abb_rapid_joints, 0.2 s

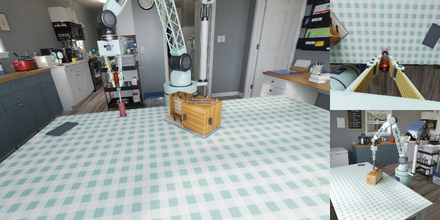R joints 55 15 125 0 39 131, 347 -456 225, 1 0 -100, -12 -99 0, 27. Torso joints 11. Base. Camera 1327 -249 430, -92 7 -39, 10 99 -6
MoveAbsJ [55.4,15.4,124.7,-0.2,39.4,131.5], vmax, fine, tool0;
g_MoveTo 27.0;
Set_torso [11.4];
Set_base [0.0,0.0,0.0];

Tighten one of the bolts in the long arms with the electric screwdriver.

MoveAbsJ [54.2,12.1,123.6,-0.2,43.7,130.2], vmax, fine, tool0;
g_MoveTo 0.5;
